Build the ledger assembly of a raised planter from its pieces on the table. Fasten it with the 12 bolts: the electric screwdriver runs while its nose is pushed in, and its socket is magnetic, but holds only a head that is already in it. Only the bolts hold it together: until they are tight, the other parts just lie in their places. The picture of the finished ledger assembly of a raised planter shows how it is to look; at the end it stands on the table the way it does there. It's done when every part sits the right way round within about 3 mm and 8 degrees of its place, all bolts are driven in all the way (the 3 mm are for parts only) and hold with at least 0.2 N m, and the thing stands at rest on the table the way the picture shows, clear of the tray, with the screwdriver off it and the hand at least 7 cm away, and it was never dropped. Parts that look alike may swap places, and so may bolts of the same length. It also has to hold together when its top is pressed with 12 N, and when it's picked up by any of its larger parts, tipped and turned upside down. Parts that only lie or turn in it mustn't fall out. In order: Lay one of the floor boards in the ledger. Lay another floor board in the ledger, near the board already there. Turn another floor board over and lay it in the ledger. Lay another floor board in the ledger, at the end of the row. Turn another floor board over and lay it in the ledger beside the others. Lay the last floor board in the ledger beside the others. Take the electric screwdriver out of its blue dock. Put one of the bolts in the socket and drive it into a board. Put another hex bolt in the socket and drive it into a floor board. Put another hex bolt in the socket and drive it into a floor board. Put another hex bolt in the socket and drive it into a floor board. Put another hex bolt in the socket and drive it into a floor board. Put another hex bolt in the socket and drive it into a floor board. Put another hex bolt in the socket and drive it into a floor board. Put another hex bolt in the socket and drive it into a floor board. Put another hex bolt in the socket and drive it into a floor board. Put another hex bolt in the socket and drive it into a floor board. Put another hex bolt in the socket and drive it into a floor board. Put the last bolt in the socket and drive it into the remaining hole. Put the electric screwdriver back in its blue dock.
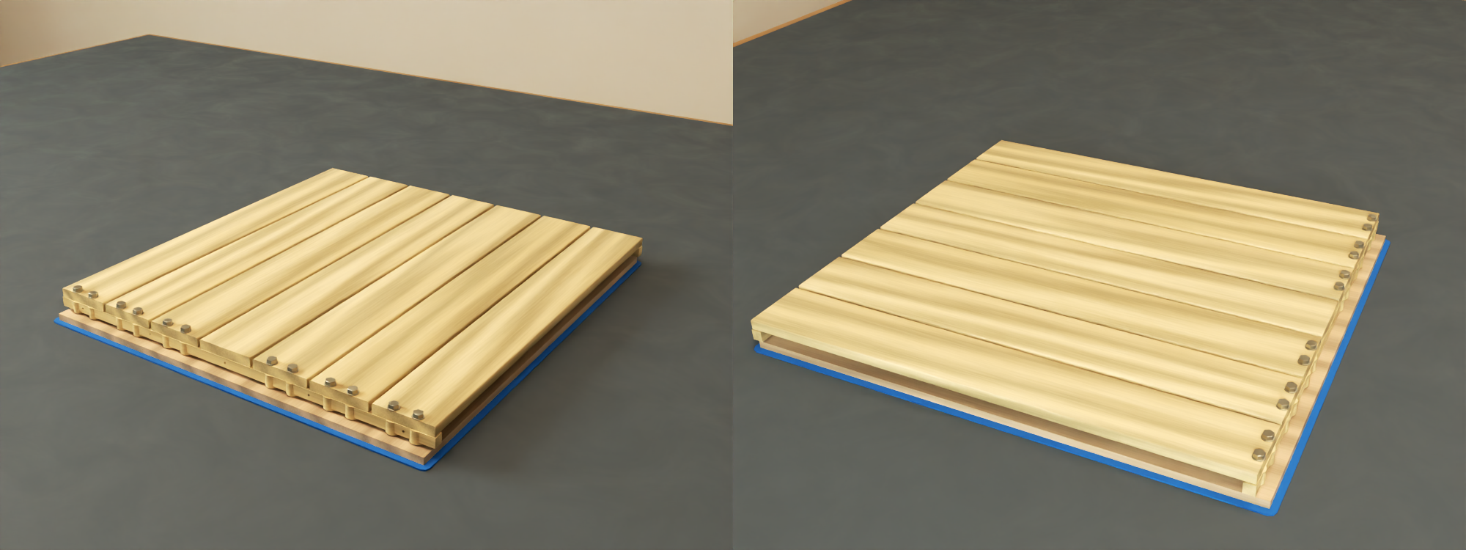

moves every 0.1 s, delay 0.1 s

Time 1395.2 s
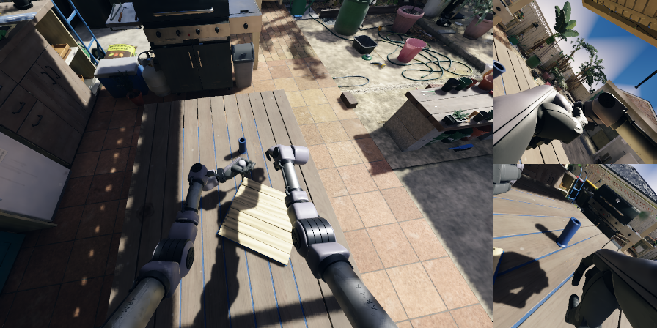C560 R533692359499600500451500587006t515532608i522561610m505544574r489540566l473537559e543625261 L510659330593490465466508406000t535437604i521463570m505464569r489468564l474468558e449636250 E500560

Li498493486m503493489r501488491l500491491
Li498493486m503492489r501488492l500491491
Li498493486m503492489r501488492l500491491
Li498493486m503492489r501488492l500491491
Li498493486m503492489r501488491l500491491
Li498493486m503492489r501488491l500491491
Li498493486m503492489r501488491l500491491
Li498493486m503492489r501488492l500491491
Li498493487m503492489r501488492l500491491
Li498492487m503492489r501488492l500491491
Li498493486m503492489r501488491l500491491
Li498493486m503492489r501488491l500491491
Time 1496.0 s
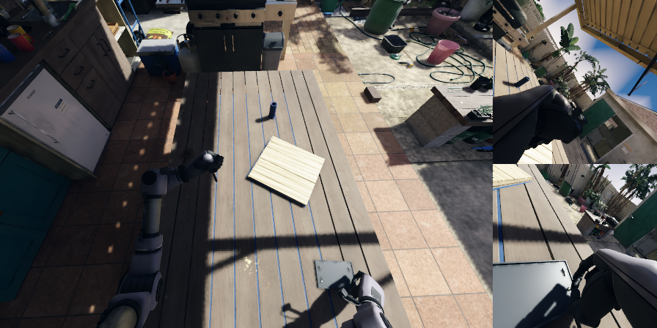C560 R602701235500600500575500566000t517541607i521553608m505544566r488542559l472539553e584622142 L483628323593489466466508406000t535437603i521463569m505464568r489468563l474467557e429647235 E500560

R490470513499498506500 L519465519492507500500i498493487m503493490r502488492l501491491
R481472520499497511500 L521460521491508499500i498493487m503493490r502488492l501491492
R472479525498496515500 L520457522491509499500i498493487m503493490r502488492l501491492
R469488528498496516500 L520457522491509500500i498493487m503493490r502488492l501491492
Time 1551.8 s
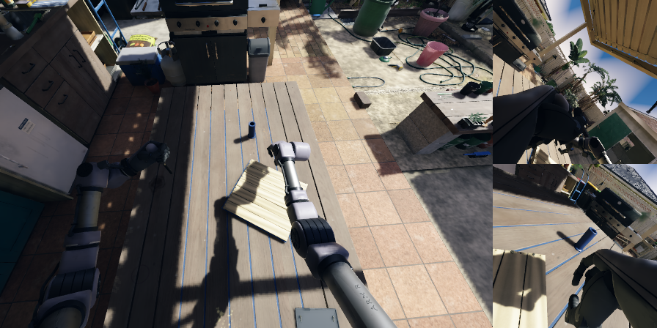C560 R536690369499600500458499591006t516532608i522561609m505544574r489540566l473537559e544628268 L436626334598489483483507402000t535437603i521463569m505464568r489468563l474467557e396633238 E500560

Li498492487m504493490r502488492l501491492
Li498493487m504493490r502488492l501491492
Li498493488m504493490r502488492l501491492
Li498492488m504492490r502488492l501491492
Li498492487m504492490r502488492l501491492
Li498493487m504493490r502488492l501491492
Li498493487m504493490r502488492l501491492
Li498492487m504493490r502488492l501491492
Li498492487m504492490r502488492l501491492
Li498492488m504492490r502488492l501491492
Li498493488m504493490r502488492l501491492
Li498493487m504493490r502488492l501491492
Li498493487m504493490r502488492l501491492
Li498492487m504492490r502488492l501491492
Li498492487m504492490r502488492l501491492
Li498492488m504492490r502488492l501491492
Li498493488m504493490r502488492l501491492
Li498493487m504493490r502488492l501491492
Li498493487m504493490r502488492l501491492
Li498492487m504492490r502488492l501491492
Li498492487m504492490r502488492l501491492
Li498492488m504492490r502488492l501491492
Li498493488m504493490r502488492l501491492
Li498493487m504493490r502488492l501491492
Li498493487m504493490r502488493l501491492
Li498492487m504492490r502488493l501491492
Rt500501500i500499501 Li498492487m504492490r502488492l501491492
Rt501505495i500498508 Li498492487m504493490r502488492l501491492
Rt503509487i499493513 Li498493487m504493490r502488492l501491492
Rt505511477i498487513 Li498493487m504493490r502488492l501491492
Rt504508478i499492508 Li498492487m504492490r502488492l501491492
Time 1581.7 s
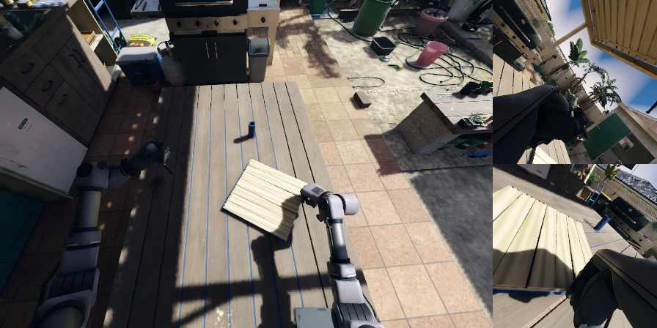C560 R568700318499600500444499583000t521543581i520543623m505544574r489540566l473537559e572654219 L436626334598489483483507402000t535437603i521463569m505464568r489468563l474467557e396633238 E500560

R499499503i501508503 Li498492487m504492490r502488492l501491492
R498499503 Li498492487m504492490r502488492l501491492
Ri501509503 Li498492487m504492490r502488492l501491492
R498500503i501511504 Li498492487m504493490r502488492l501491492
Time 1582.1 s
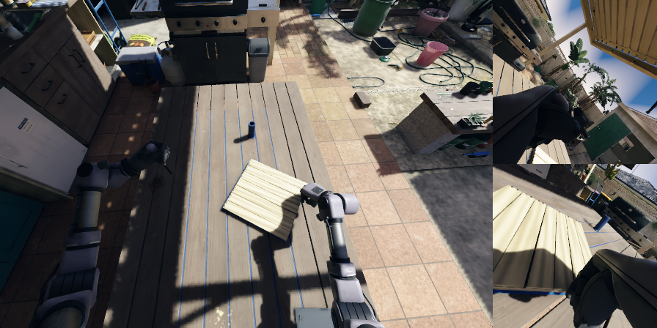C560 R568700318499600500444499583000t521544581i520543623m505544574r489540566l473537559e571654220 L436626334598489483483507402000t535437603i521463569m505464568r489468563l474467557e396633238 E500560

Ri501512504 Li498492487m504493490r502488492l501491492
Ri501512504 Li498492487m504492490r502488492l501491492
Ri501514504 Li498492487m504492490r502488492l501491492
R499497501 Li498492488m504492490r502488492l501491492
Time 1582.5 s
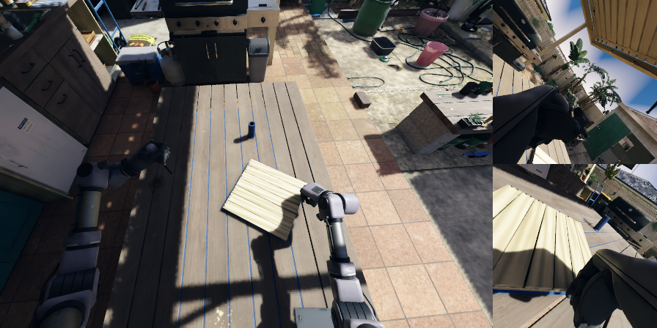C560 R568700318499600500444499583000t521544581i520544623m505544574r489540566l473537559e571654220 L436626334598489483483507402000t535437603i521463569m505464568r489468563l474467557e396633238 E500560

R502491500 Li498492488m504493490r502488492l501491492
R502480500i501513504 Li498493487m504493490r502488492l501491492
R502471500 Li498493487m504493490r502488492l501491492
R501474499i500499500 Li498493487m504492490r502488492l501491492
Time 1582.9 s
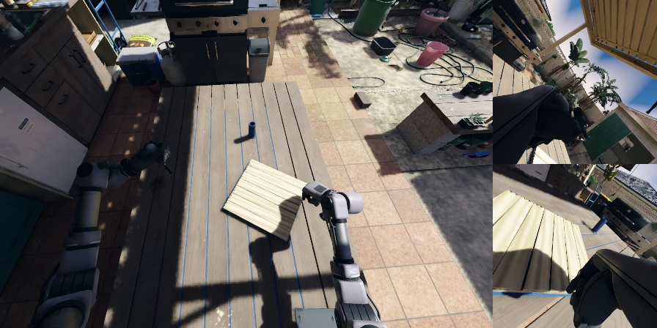C560 R569694318499600501444499583000t521544581i521554627m505544574r489540566l473537559e574654220 L436626334598489483483507402000t535437603i521463569m505464568r489468563l474467557e396633238 E500560

R501487500i499492498 Li498492487m504492490r502488492l501491492
R500497500 Li498492487m504492490r502488493l501491492
Ri500495498 Li498492487m504493490r502488493l501491492
Ri500498499 Li498492487m504493490r502488492l501491492
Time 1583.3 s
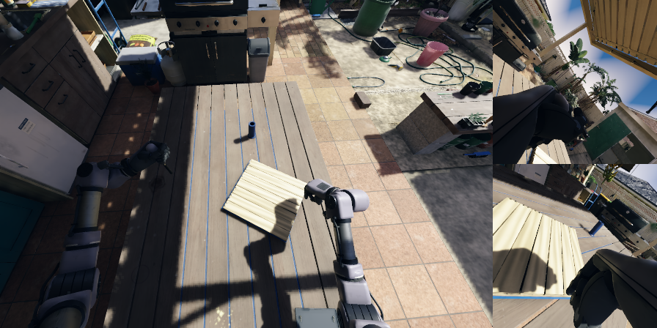C560 R569689318499600500444499583000t521544581i520548625m505544574r489540566l473537559e575653220 L436626334598489483483507402000t535437603i521463569m505464568r489468563l474467557e396633238 E500560

Li498493487m504493490r502488492l501491492
Li498492487m504492490r502488492l501491492
Li498492487m504492490r502488492l501491492
Li498492487m504492490r502488492l501491492
Li498492487m504493490r502488492l501491492
Li498492487m504493490r502488492l501491492
Li498492487m504492490r502488492l501491492
Li498492488m504492490r502488492l501491492
Li498492488m504492490r502488492l501491492
Li498492487m504493490r502488492l501491492
Li498493487m504493490r502488492l501491492
Li498493487m504493490r502488492l501491492
Li498492487m504492490r502488492l501491492
Li498492487m504492490r502488492l501491492
Li498492487m504492490r502488492l501491492
Li498492487m504493490r502488492l501491492
Li498492487m504493490r502488492l501491492
Li498492487m504492490r502488492l501491492
Li498492487m504492490r502488493l501491492
Li498492487m504492490r502488493l501491492
Li498492487m504493490r502488492l501491492
Li498493487m504493490r502488492l501491492
Li498493487m504493490r502488492l501491492
Li498492487m504492490r502488492l501491492
Li498492487m504492490r502488492l501491492
Li498492487m504492490r502488492l501491492
Li498492487m504493490r502488492l501491492
Li498492487m504493490r502488492l501491492
Li498492487m504492490r502488492l501491492
Li498492488m504492490r502488492l501491492
Li498492488m504492490r502488492l501491492
Li498492487m504493490r502488492l501491492
Li498493487m504493490r502488492l501491492
Li498493487m504493490r502488492l501491492
Li498492487m504492490r502488492l501491492
Li498492487m504492490r502488492l501491492
Li498492487m504492490r502488492l501491492
Li498492487m504493490r502488492l501491492
Li498492487m504493490r502488492l501491492
Li498492487m504492490r502488493l501491492
Li498492487m504492490r502488493l501491492
Li498492487m504492490r502488492l501491492
Li498493487m504493490r502488492l501491492
Li498493487m504493490r502488492l501491492
Li498492487m504493490r502488492l501491492
Li498492487m504492490r502488492l501491492
Li498492487m504492490r502488492l501491492
Li498492487m504492490r502488492l501491492
Li498492487m504493490r502488492l501491492
Li498492487m504493490r502488492l501491492
Ri500498500 Li498492487m504493490r502488492l501491492
Rt500501503i500502501 Li498492488m504492490r502488492l501491492
Rt499497520i501517505 Li498492488m504492490r502488492l501491492
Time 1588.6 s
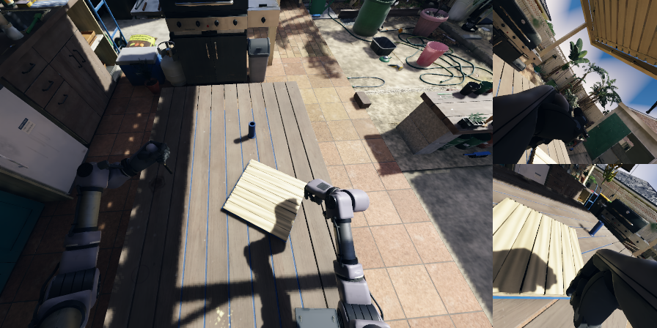C560 R569689318499600500444499583000t521544581i520547624m505544574r489540566l473537559e575653220 L436626334598489483483507402000t535437603i521463569m505464568r489468563l474467557e396633238 E500560

Rt497479539i504539504 Li498492487m504492490r502488492l501491492
Rt495455540i504547501 Li498493487m504493490r502488492l501491492
Rt496451524i504542496 Li498493487m504493490r502488492l501491492
Rt497462506 Li498492487m504493490r502488492l501491492
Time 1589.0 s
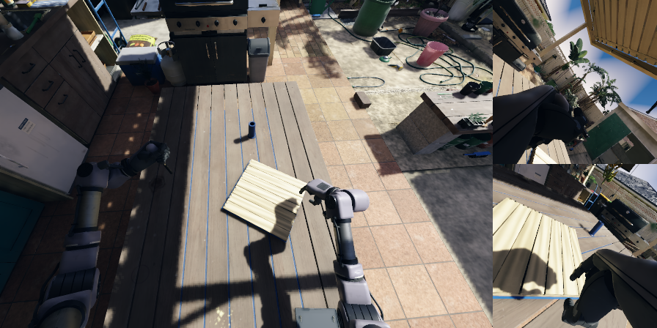C560 R569689318499600500444499583035t517517623i524588628m505544574r489540566l473537559e575653220 L436626334598489483483507402000t535437603i521463569m505464568r489468563l474467557e396633238 E500560

Rt499481498 Li498492487m504492490r502488492l501491492
Li498492487m504492490r502488493l501491492
Rt500497499 Li498492487m504492490r502488493l501491492
Rt500502500i499494501 Li498492487m504493490r502488492l501491492
Rt500506501i499491501 Li498493487m504493490r502488492l501491492
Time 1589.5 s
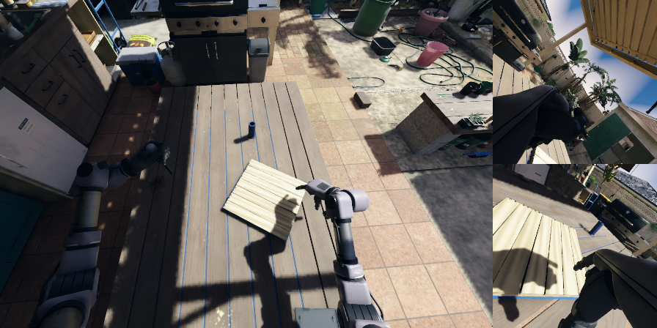C560 R569689318499600500444499583071t515488623i526605624m505544574r489540566l473537559e575653220 L436626334598489483483507402000t535437603i521463569m505464568r489468563l474467557e396633238 E500560

Rt500509501i499488501 Li498493487m504493490r502488492l501491492
Rt500510501i499489500 Li498492487m504492490r502488492l501491492
Rt500511499i499489495 Li498492487m504492490r502488492l501491492
Rt500511494i499489490 Li498492487m504492490r502488492l501491492
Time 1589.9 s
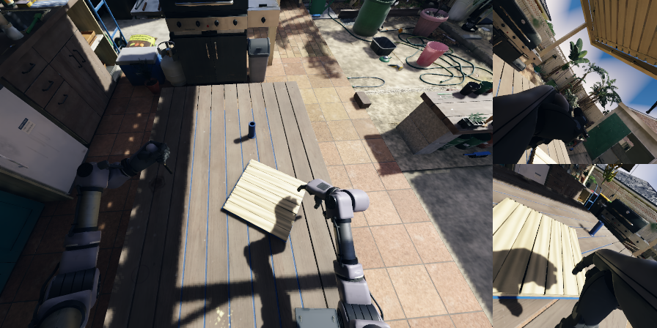C560 R569689318499600500444499583056t515497624i525592626m505544574r489540566l473537559e575653220 L436626334598489483483507402000t535437603i521463569m505464568r489468563l474467557e396633238 E500560

Rt500511489i499490486 Li498492487m504493490r502488492l501491492
Rt500511485i499491488 Li498492487m504493490r502488492l501491492
Rt500510489i499491493 Li498492487m504493490r502488492l501491492
Rt500510494i499490498 Li498492488m504492490r502488492l501491492
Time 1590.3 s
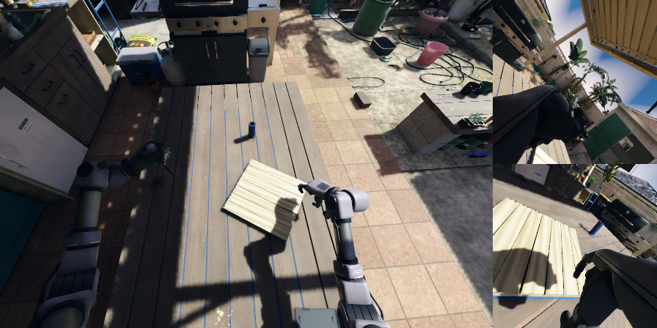C560 R569689318499600500444499583034t515512614i524577612m505544574r489540566l473537559e575653220 L436626334598489483483507402000t535437603i521463569m505464568r489468563l474467557e396633238 E500560

Rt500511498i499490500 Li498492488m504492490r502488492l501491492
Rt500511499i499495500 Li498492487m504492490r502488492l501491492
Rt500509500i499495500 Li498493487m504493490r502488492l501491492
Rt500498500i500498499 Li498493487m504493490r502488492l501491492
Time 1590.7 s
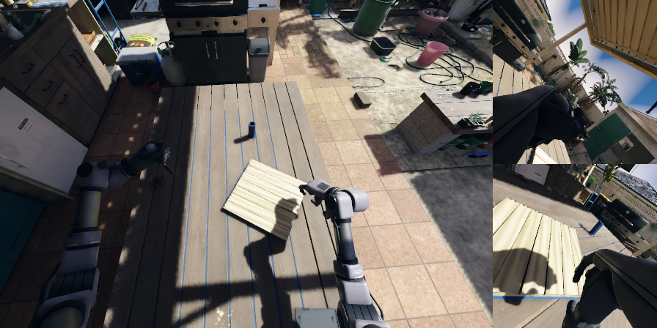C560 R569689318499600500444499583016t515525608i523566610m505544574r489540566l473537559e575653220 L436626334598489483483507402000t535437603i521463569m505464568r489468563l474467557e396633238 E500560

Rt501502498i500492496m500500498r500500498l500500499 Li498492487m504493490r502488492l501491492
Rt502510495i499485492m500500497r500500497l500500497 Li498492487m504492490r502488492l501491492
Rt502518492i498482490m500500497 Li498492487m504492490r502488492l501491492
Rt502516494i499487494m500500497r500500497 Li498492487m504492490r502488492l501491492
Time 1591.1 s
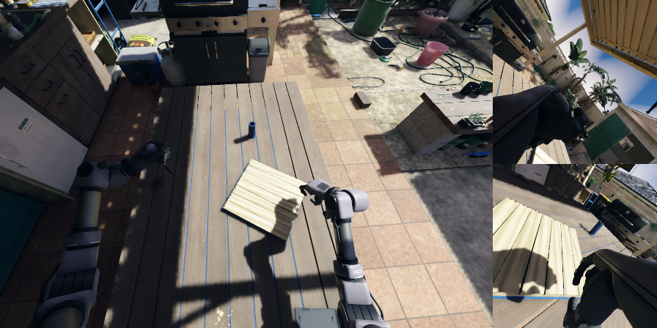C560 R569689318499600500444499583002t517533606i522555604m505544572r489540564l473538557e575653220 L436626334598489483483507402000t535437603i521463569m505464568r489468563l474467557e396633238 E500560

Rt499494504i501511507m500500503r500500503l500500503 Li498492487m504493490r502488493l501491492
Rt499492504 Li498492487m504493490r502488493l501491492
Rt499492504 Li498492487m504493490r502488492l501491492
Rt499496502 Li498492487m504492490r502488492l501491492
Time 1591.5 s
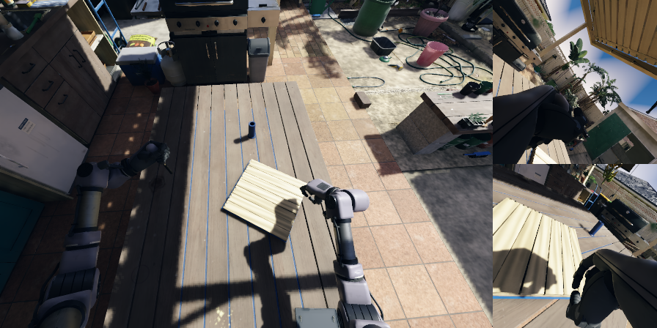C560 R569689318499600500444499583002t516534607i522558608m505543573r489540565l473537559e575653220 L436626334598489483483507402000t535437603i521463569m505464568r489468563l474467557e396633238 E500560

Li498492487m504492490r502488492l501491492
Li498492487m504492490r502488492l501491492
Li498492487m504493490r502488492l501491492
Li498492487m504493490r502488492l501491492
R500498500500501500500 L502500500i498492487m504493490r502488492l501491492
R502486497500503500500 L515501497500502501500i498492487m504492490r502488492l501491492
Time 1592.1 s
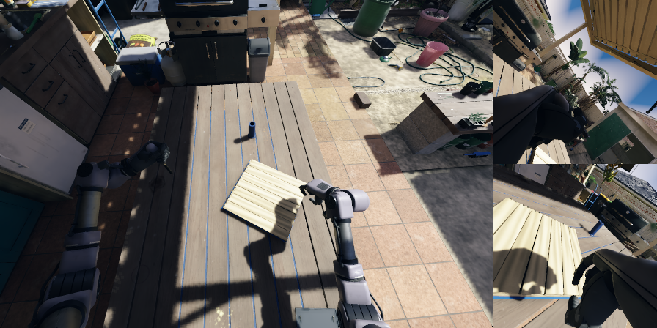C560 R569689318499600500445499583008t515530609i522562609m505544574r489540566l473538560e575653220 L436626334598489483483507402000t535437603i521463569m505464568r489468563l474467557e396633238 E500560

R504475493500505500500 L530502494500504501500i498492487m504492490r502488492l501491492
R507479483500510500500 L542504492500504500500i498492487m504492490r502488492l501491492
R508488475500516500500 L546506490500504500500i498492487m504493490r502488492l501491492
R509496470499518500500 L547506489500505501500i498492487m504493490r502488492l501491492
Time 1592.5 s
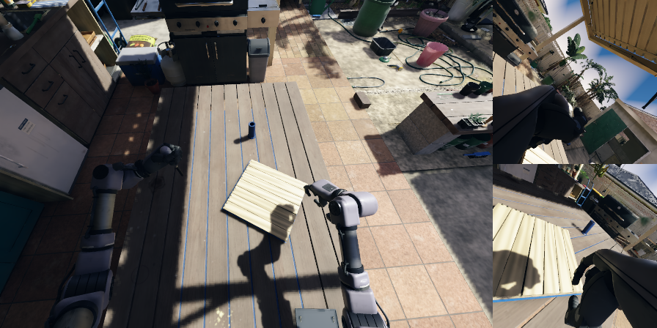C560 R571680313499600501455499589008t515530609i522562609m505544574r489540566l473538560e577653216 L450627331597489478478507403000t535437603i521463569m505464568r489468563l474467557e402638237 E500560

R509499471499517500500 L546504491500505501500i498492487m504493490r502488492l501491492
R509500473500517500500 L546503492501505501500i498492487m504492490r502488492l501491492
R509502472500518500500 L545503490501505501500i498492487m504492490r502488492l501491492
R509502470500518500500 L539503491500504501500i498492487m504492490r502488492l501491492
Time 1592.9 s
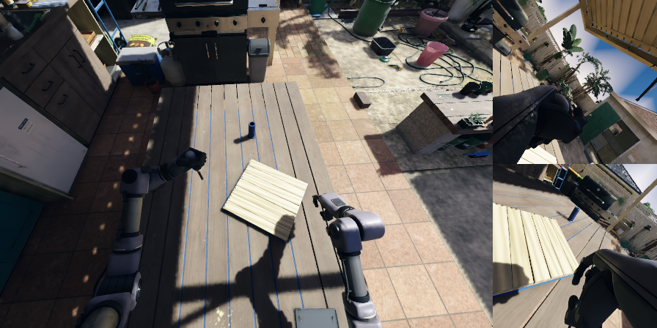C560 R576680300499600501481499598008t515530609i522562609m505544574r489540566l473538560e578654200 L471630327595489470471507405000t535437603i521463569m505464568r489468563l474467557e417645236 E500560

R509501469500518500500 L533503493500504500500i498492487m504493490r502488493l501491492
R509500471500517500500 L519501496i498492487m504493490r502488493l501491492
R508501472499517500500 Li498492487m504493490r502488492l501491492
R507501472499517500500 Li498492487m504492490r502488492l501491491
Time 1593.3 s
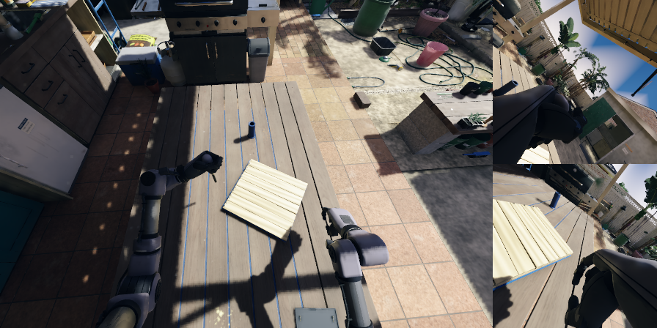C560 R580680286499600501509499600008t515530609i522562609m505544574r489540566l473538560e576652185 L483630324593488466466507406000t535437603i521463569m505464568r489468563l474467557e429649236 E500560

R507501472500517499500 Li498492487m504492490r502488492l501491491
R509501472500518499500 Li498492487m504492490r502488492l501491492
R509502471499518500500 Li498492488m504493490r502488492l501491492
R509502471499518500500 Li498492488m504493490r502488492l501491492
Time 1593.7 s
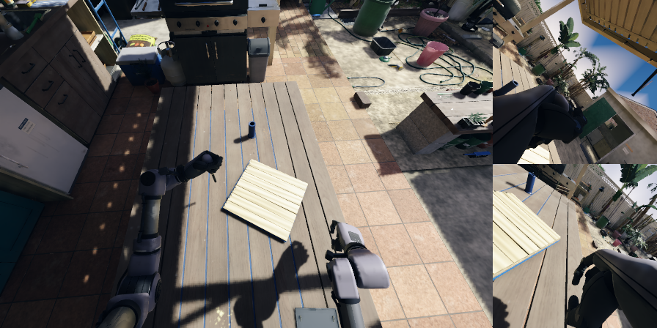C560 R584681274499600501535500594008t515530609i522562609m505544574r489540566l473538560e571649172 L482630324593489466466507406000t535437603i521463569m505464568r489468563l474467557e429649236 E500560

R509501471500517500500 Li498492487m504492490r502488492l501491492
R508501470500517500500 Li498492487m504492490r502488492l501491492
R509500471500517499500 Li498492487m504492490r502488493l501491492
R509500472499518499500 Li498492487m504493490r502488493l501491492
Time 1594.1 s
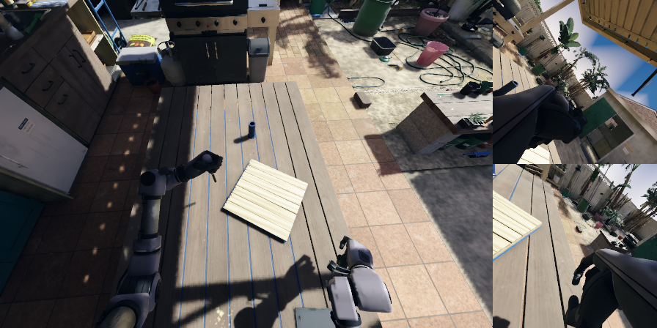C560 R588681259499600501562500579008t515530609i522562609m505544574r489540566l473538560e566642158 L482630324593489466466507406000t535437603i521463569m505464568r489468563l474467557e429649236 E500560

R509501472499518500500 Li498492487m504493490r502488493l501491492
R509501472500517500500 Li498492487m504493490r502488492l501491492
R508500476500515499500 L500500500i498492487m504492490r502488492l501491492
R505500485499509500500 Li498492487m504492490r502488492l501491492
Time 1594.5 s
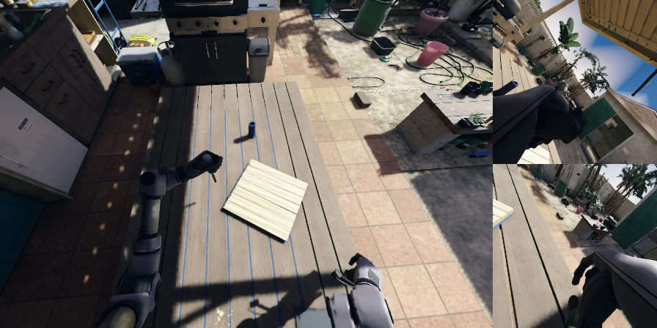C560 R592681247500600501580500560008t515530609i522562609m505544574r489540566l473538560e564636150 L482631324593489466466507406000t535437603i521463569m505464568r489468563l474467557e429649236 E500560

R501500496499503500500 Li498492487m504492490r502488492l501491492
R501500501 Li498492487m504493490r502488492l501491492
R500501501500500500500 Li498492487m504493490r502488492l501491492
R500500500 Li498492487m504492490r502488492l501491492
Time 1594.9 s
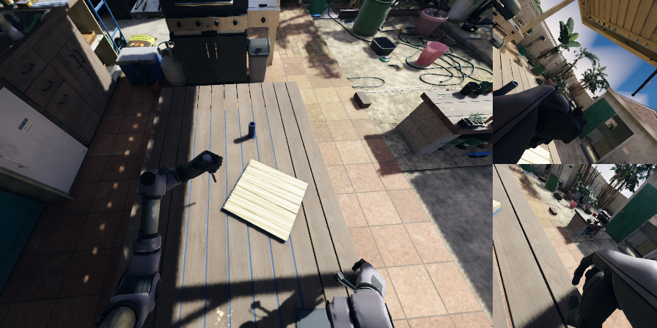C560 R592681246500600500581500558008t515530609i522562609m505544574r489540566l473538560e564636150 L482630324593489466466507406000t535437603i521463569m505464568r489468563l474467557e429649236 E500560

Li498492487m504492490r502488492l501491492
Li498492487m504492490r502488492l501491492 B500502495
Li498492487m504493490r502488492l501491492 B500507483
Li498492487m504493490r502488492l501491492 B500515468
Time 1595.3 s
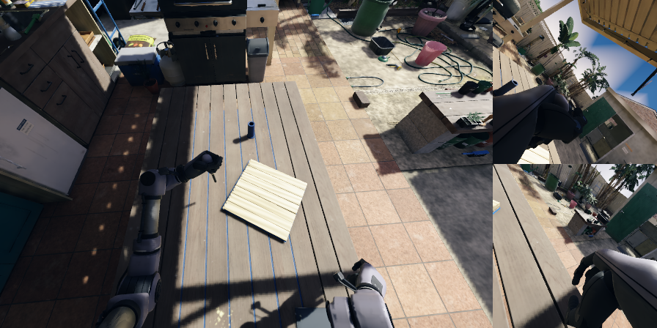C560 R593681245500600500582500558008t515530609i522562609m505544574r489540566l473538560e564636150 L483631324593489465466507406000t535437603i521463569m505464568r489468563l474467557e429649236 E500560

Li498492487m504492490r502488493l501491492 B501522453
Li498492487m504492490r502488493l501491492 B502527441
Li498492487m504492490r502488492l501491492 B502529436
Li498492487m504493490r502488492l501491492 B502531432
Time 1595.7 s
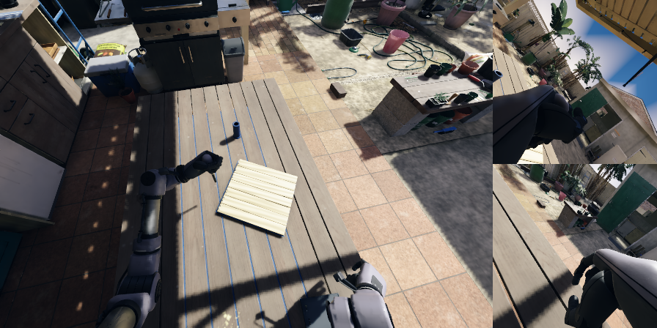C560 R592679242499600500583500555008t515530609i522562609m505544574r489540566l473538560e564634148 L485629323592488463463507407000t535437603i521463569m505464568r489468563l474467557e429647235 E500560

Li498492487m504493490r502488492l501491492 B501530434
Li498492487m504493490r502488492l501491492 B501527439
Li498492487m504492490r502488492l501491492 B501522449
Li498492487m504492490r502488492l501491492 B501517461
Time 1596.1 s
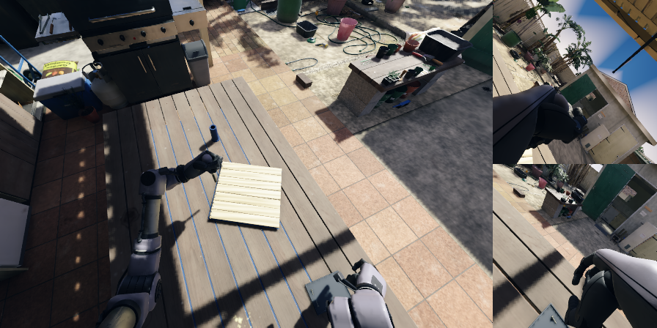C560 R592679241499600500584500554008t515530609i522562609m505544574r489540566l473538560e560634146 L485629324592488462462507408000t535437603i521463569m505464568r489468563l474467557e428647238 E500560

Li498492487m504492490r502488492l501491492 B501511477
Li498492487m504493490r502488492l501491492
Li498492488m504493490r502488492l501491492
Li498492488m504493490r502488493l501491492
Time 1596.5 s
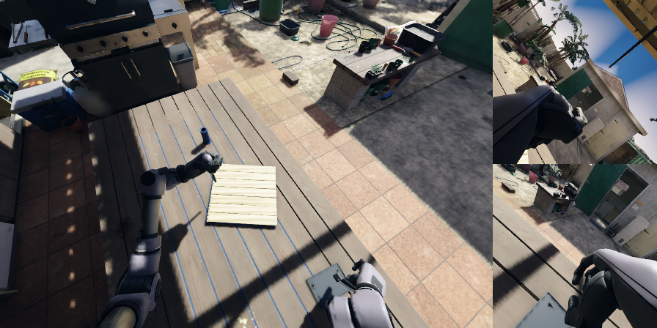C560 R593681243499600500581500558008t515530609i522562609m505544574r489540566l473538560e565636147 L483631321593489466466507406000t535437603i521463569m505464568r489468563l474467557e429649233 E500560

L500500500500500501500i498492487m504492490r502488493l501491492
Li498493487m504492490r502488492l501491492
Li498493487m504493490r502488492l501491492
Li498492487m504493490r502488492l501491492
Li498492487m504493490r502488492l501491492
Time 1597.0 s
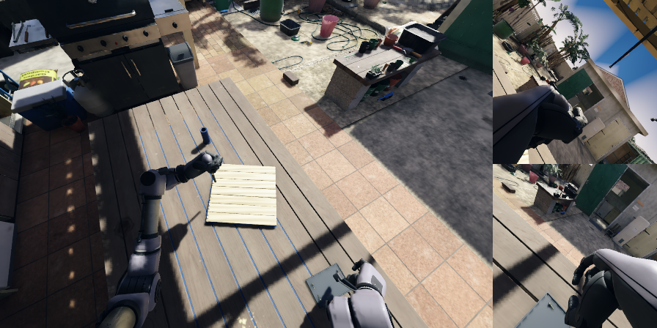C560 R593681243500600500581500558008t515530609i522562609m505544574r489540566l473538560e565636147 L483631321593489466466507406000t535437603i521463569m505464568r489468563l474467557e429649233 E500560

Li498492487m504492490r502488492l501491492
Li498492487m504492490r502488492l501491492
Li498492488m504492490r502488492l501491492
R500504500 Li498492488m504493490r502488492l501491492
R499516500 Li498492487m504493490r502488492l501491492
R497529499 Li498492487m504493490r502488492l501491492
R496537499 Li498492487m504492490r502488492l501491492
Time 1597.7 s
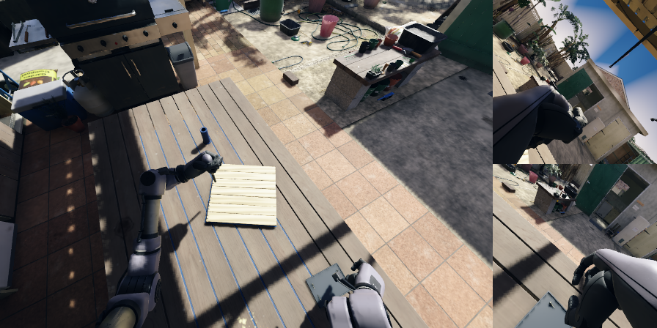C560 R593686243500600500581500558008t515530609i522562609m505544574r489540566l473538560e563636147 L483631321593489466466507406000t535437603i521463569m505464568r489468563l474467557e429649233 E500560

R496539499 Li498492487m504492490r502488493l501491492
R497533499 Li498492487m504492490r502488493l501491492
R498525499 Li498492487m504493490r502488492l501491492
R499513500 Li498492487m504493490r502488492l501491492
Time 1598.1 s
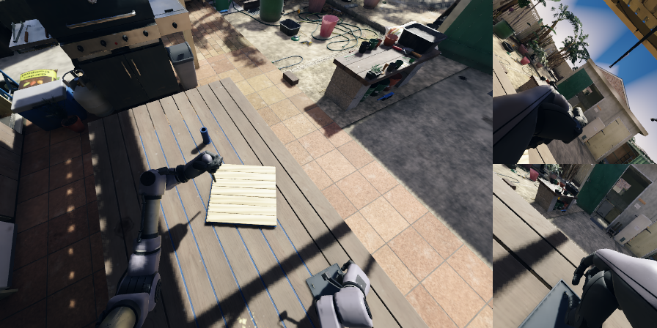C560 R591700243500600500581500558008t515530609i522562609m505544574r489540566l473538560e560637148 L483631321593489466466507406000t535437603i521463569m505464568r489468563l474467557e429649233 E500560

Li498492487m504493490r502488492l501491492
Li498492487m504492490r502488492l501491492
Li498492487m504492490r502488492l501491492
Li498492487m504492490r502488492l501491492
Li498492487m504493490r502488492l501491492
Li498492487m504493490r502488492l501491492
Li498492488m504492490r502488492l501491492
Li498492488m504492490r502488492l501491492
Li498492487m504492490r502488493l501491492
Li498492487m504493490r502488493l501491492
Li498492487m504493490r502488492l501491492
Li498492487m504493490r502488492l501491492
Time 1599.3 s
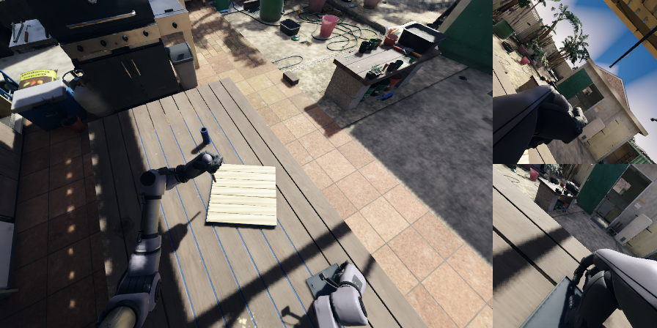C560 R591703242500600500582500558008t515530609i522562609m505544574r489540566l473538560e560637149 L483631321593489466466507406000t535437603i521463569m505464568r489468563l474467557e429649233 E500560

Li498492487m504492490r502488492l501491492
Li498492487m504492490r502488492l501491492
Li498492487m504492490r502488492l501491492
Li498492487m504493490r502488492l501491492
Li498492487m504493490r502488492l501491492
R501500500 Li498492487m504492490r502488492l501491492
R503501500500501500500 Li498492487m504492490r502488492l501491492
R504502500500502500500 Li498492487m504492490r502488492l501491492
R504503500500502500500 Li498492487m504493490r502488493l501491492
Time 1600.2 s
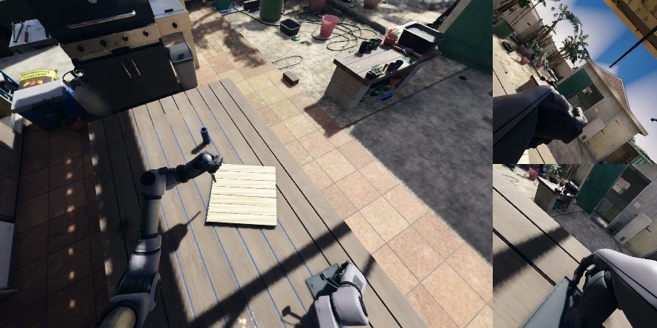C560 R592704242500600500582500557008t515530609i522562609m505544574r489540566l473538560e561637149 L483631321593489466466507406000t535437603i521463569m505464568r489468563l474467557e429649233 E500560

R503504500 Li498492487m504493490r502488493l501491492
R501505499 Li498492487m504492490r502488492l501491492
R500505499 Li498492487m504492490r502488492l501491492
R500505499 Li498492487m504492490r502488492l501491492
